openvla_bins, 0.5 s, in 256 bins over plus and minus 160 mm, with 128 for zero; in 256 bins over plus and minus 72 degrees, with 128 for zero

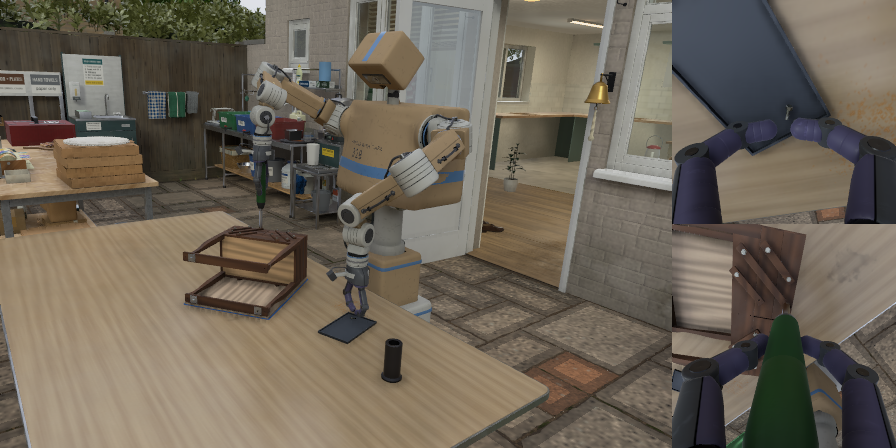R -242 -111 1653, -5 96 27, 17 -26 95, 23, tips 0 -19 145, 0 20 146. L 53 251 1422, -3 96 28, -42 -26 87, 10, tips 0 14 130, 0 -13 130. Base. Camera 654, 4 -96 -28

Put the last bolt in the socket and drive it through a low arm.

128 128 128 128 128 128 16 128 128 128 128 128 128 128 139 133 127 143 133 21 128 128 128 128 128 128 128 128 128
